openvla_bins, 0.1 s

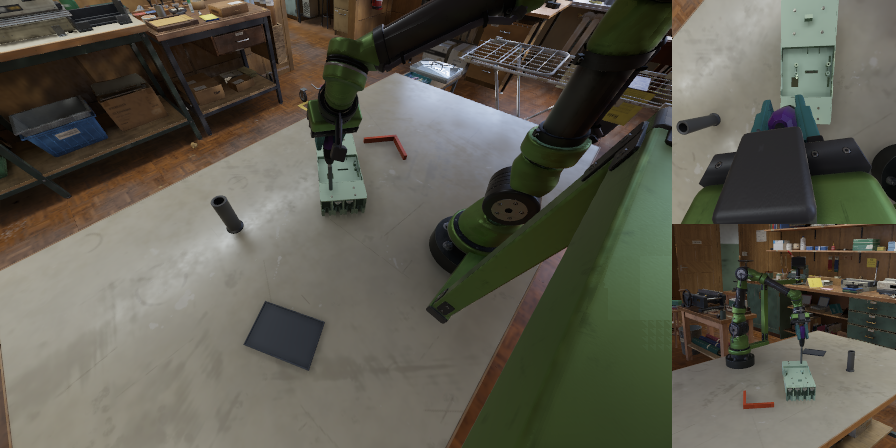R -20 -193 525, -16 12 98, 96 -20 19, 32. Camera 536, 0 -58 -81

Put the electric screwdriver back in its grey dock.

128 128 127 128 128 128 0
